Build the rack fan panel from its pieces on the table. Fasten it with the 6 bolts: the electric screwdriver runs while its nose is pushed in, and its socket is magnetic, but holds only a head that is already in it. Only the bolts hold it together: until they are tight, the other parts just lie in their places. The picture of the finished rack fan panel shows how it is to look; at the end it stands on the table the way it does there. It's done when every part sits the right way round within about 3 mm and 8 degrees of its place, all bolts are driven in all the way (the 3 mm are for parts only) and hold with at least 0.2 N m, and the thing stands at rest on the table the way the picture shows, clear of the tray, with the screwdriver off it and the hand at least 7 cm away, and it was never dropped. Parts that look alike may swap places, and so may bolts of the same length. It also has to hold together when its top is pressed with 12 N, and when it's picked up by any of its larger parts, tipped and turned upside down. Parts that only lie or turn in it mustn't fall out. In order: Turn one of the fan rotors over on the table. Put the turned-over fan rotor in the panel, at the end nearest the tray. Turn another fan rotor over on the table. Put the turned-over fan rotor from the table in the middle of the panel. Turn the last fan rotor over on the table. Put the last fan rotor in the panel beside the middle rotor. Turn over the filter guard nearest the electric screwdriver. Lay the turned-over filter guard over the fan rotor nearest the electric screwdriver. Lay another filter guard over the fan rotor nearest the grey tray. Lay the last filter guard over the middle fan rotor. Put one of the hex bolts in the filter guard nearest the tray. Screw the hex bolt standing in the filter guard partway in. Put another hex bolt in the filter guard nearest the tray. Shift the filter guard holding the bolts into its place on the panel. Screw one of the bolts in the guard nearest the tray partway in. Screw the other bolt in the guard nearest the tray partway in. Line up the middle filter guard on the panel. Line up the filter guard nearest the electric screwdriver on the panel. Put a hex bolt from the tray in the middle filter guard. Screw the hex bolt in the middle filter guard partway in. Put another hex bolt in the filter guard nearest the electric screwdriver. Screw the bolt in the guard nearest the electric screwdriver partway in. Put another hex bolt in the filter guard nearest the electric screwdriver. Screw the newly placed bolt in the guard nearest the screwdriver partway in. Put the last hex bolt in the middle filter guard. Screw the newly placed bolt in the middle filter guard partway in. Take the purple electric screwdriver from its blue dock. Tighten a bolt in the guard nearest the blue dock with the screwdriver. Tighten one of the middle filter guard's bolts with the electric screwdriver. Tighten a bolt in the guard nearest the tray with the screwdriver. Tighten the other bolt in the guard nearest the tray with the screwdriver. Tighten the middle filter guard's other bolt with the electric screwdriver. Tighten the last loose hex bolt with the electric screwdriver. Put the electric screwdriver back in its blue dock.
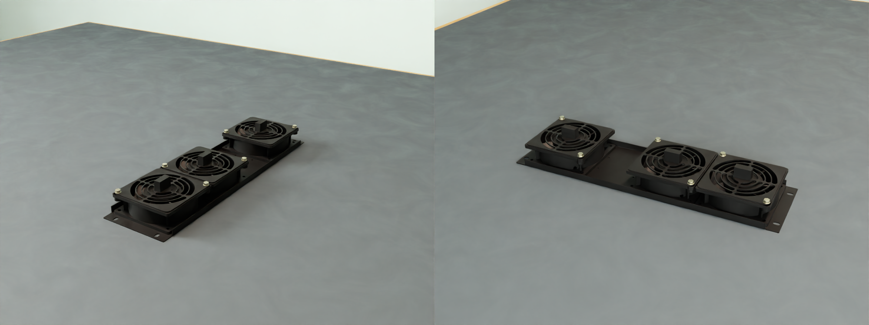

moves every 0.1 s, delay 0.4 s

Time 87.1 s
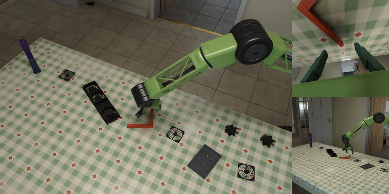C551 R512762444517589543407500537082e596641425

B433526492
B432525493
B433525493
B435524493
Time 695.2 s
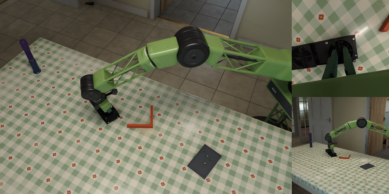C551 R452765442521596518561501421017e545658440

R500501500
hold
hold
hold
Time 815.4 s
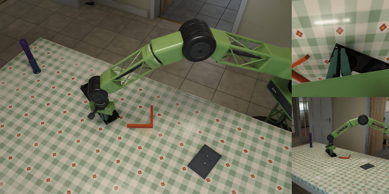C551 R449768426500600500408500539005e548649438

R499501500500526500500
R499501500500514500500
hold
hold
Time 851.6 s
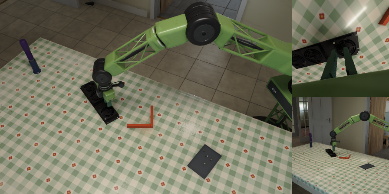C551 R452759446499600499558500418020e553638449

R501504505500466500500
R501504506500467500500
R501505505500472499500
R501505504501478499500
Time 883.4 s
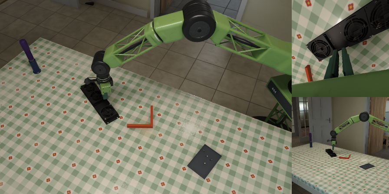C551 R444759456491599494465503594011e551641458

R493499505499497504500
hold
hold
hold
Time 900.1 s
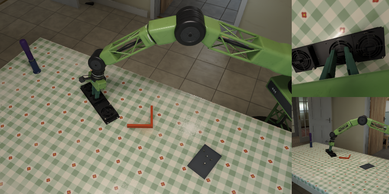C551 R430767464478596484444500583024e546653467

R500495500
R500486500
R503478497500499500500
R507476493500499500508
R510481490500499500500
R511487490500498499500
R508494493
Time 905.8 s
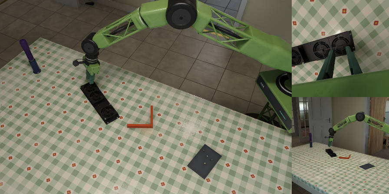C551 R422756481478596485446500584032e538643480

R498513499
R499509499
R500508499
R500507500
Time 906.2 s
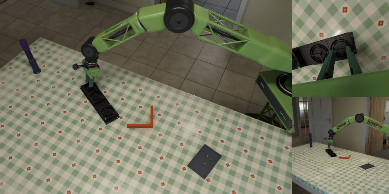C551 R421762480478596485446501584032e536647480

hold
hold
R500500500500501500468
hold
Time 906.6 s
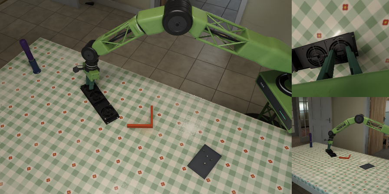C551 R420766480478596485446500584032e535650480

R500500500500500500500
hold
hold
hold
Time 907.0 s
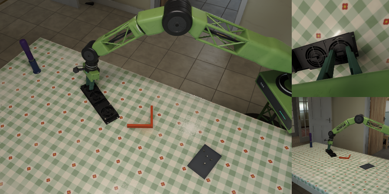C551 R420767480478596485446501584026e534650480

hold
hold
hold
hold
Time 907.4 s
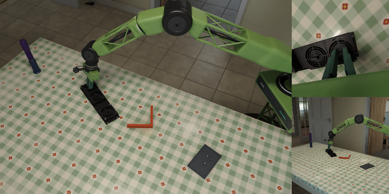C551 R420767480478596485446500584017e534650480

hold
hold
hold
hold
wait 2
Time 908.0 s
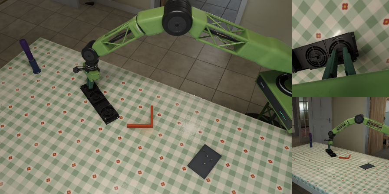C551 R420767480478596485446500584016e534650480

hold
hold
hold
hold
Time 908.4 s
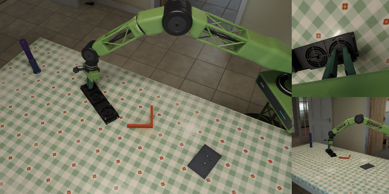C551 R420767480478596485446500584016e534650480

hold
hold
hold
hold
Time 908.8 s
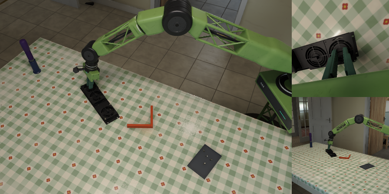C551 R420767480478596485446500584016e534650480

hold
hold
hold
hold
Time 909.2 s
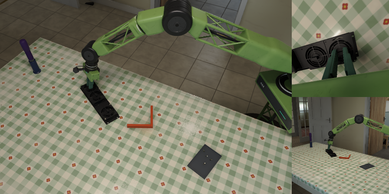C551 R420767480478596485446500584016e534650480

hold
hold
hold
hold
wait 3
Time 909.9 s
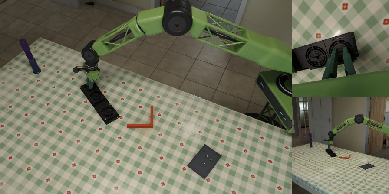C551 R420767480478596485446500584016e534650480

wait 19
R499499500500499500500
R499498499500498500500
R498499499500497500500
R498500499500497500500
R498501499
hold
R500500500
hold
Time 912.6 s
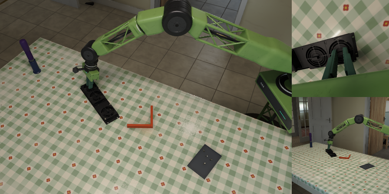C551 R420766480478596485444500583016e534651480

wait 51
R499500500500501500500
R498500500
hold
hold
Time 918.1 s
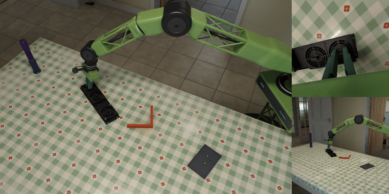C551 R419766480478596484443500582016e534652480

R500500500
hold
hold
hold
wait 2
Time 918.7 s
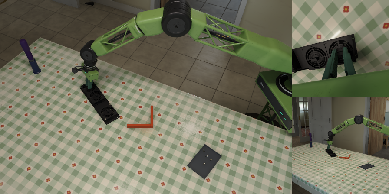C551 R419766480478596485444500583016e534652480

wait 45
R500500499
hold
hold
hold
hold
hold
hold
hold
hold
hold
hold
hold
hold
hold
hold
hold
hold
hold
hold
hold
hold
hold
hold
hold
hold
hold
hold
hold
hold
hold
hold
hold
hold
R501500500500500500506
hold
R500500500500500500515
R500500500500500500508
R500500500
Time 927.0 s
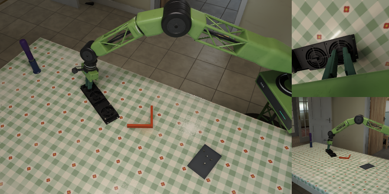C551 R419766479478596485444500583016e534652480

hold
hold
hold
hold
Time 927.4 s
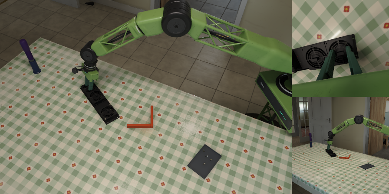C551 R419767479478596485444500583032e534652480

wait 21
R500499500
R500494500
R501488499
R502482497
R506480493
R515482484500501500500
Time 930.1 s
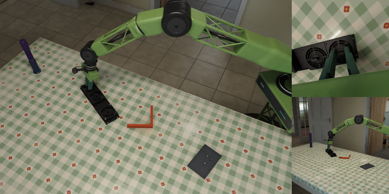C551 R419766479478596485444500583025e534652480

R523486475500501500507
R525492474
R523497479
R517499486
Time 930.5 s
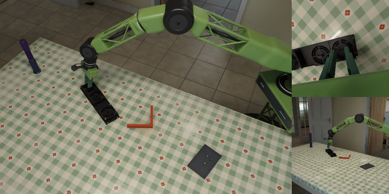C551 R419761478478596485444500583025e536647479

R510500490
R504501494
hold
hold
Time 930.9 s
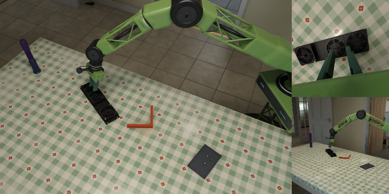C551 R430756468478596485444500583032e541634473

hold
hold
hold
hold
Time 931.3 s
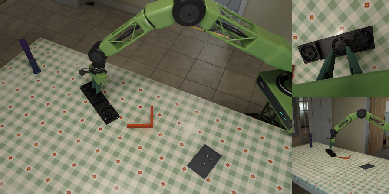C551 R432756465478596485444500583032e543632471

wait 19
R500501500
R499506499500501500500
R497512497
R496515496
R497515497
R498514499
R498512500
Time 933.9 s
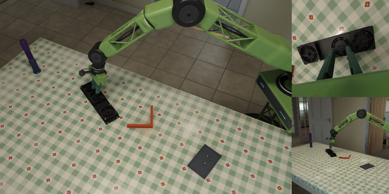C551 R432757465478596485445500583032e542633471

R499509500
R500506500
R500504500
hold
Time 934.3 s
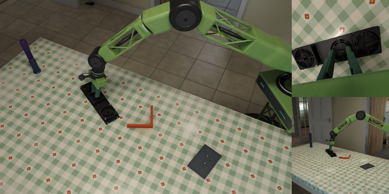C551 R431763464478596485445500583032e540637470

R500500500500500500468
hold
hold
hold
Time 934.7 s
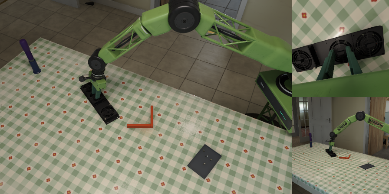C551 R431766464478596485445500584032e539639470

hold
hold
hold
hold
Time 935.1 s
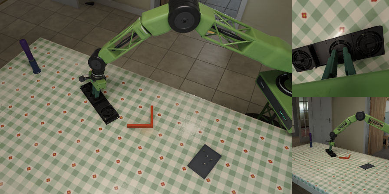C551 R431766464478596485445500584017e539639470

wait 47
R500499500
R500499500500499500500
R499500499
hold
R499501499
hold
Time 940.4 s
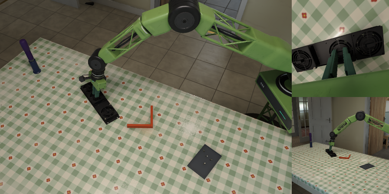C551 R431766464478596485445500583016e539639470

hold
hold
hold
hold
hold
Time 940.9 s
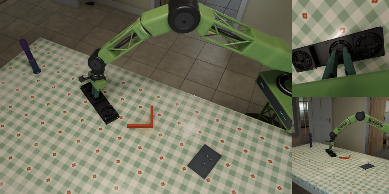C551 R430766463478596485444500583016e538640470

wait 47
R500500500500500500506
hold
R500500500500500500514
R500500500500500500508
hold
hold
hold
hold
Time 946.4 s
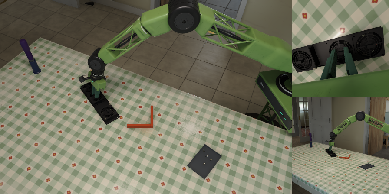C551 R430766463478596485444500583021e538640470

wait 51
R501496500
R501489500500499500500
R504483500502496500500
R508480500504491499500
R515483498507483498500
